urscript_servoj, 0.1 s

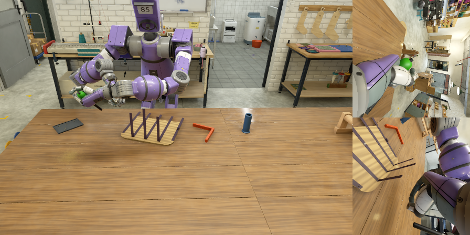R joints 69 44 -40 131 55 -77 -29, 470 -87 966, 52 -12 -84, 13 99 -6, 0, tips 18 39 106, 19 51 108, 7 45 63, -10 42 56. L joints 99 9 -66 63 120 -33 77, 623 -195 1119, -21 -94 27, -70 33 63, 0, tips 35 -64 103, 20 -38 67, 6 -37 66, -10 -35 60. Torso joints 414. Base. Camera 1486 408 1547, -85 -15 -50, -18 98 2
servoj([1.2119, 0.7625, -0.7062, 2.2937, 0.9525, -1.3520, -0.5092]) # right
rq_move(255) # right
set_thumb([0.018, 0.039, 0.106]) # right
set_index([0.019, 0.051, 0.108]) # right
set_middle([0.007, 0.045, 0.063]) # right
set_ring([-0.010, 0.042, 0.056]) # right
servoj([1.7258, 0.1640, -1.1483, 1.1076, 2.0884, -0.5755, 1.3448]) # left
rq_move(255) # left
set_thumb([0.035, -0.064, 0.103]) # left
set_index([0.020, -0.038, 0.067]) # left
set_middle([0.006, -0.037, 0.066]) # left
set_ring([-0.010, -0.035, 0.060]) # left
set_torso([0.414])
set_base([0.000, 0.000, 0.0000])

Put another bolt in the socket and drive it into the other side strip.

servoj([1.1557, 0.8356, -0.6331, 2.2744, 1.1144, -1.2207, -0.6397]) # right
set_thumb([0.018, 0.043, 0.104]) # right
set_index([0.020, 0.048, 0.106]) # right
set_ring([-0.010, 0.042, 0.057]) # right
servoj([1.7304, 0.1652, -1.1528, 1.1087, 2.0862, -0.5759, 1.3519]) # left
set_thumb([0.034, -0.066, 0.102]) # left
set_index([0.022, -0.046, 0.058]) # left
set_middle([0.006, -0.045, 0.059]) # left
set_ring([-0.011, -0.045, 0.053]) # left
